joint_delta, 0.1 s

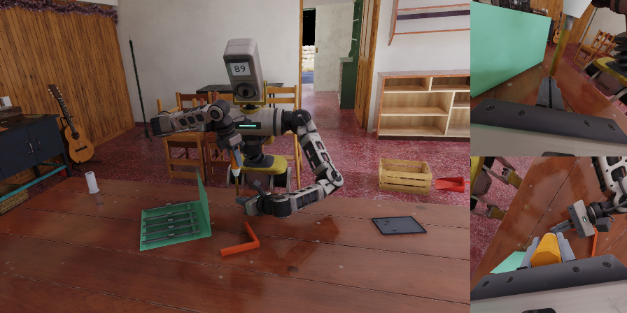R joints 101 17 -77 92 -66 97 124, 375 15 994, -18 18 -97, 70 72 1, 33. L joints 45 28 -49 81 -55 87 -83, 386 21 838, -50 -83 -24, -86 52 0, 2. Torso joints 302. Base. Camera 1347 304 1417, -89 -27 -37, -26 96 -6

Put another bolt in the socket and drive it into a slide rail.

R499501499502499499500490 L500500500500500500500499
